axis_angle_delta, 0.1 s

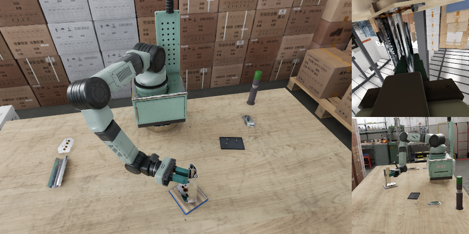R 464 58 111, 51 86 0, -86 51 0, 19. Camera 904 -67 800, -75 13 -65, 18 98 -1

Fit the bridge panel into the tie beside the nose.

position: 0.0 0.0 -0.4; rotation: 0.92 -0.40 0.03 0.5; gripper: 1.0
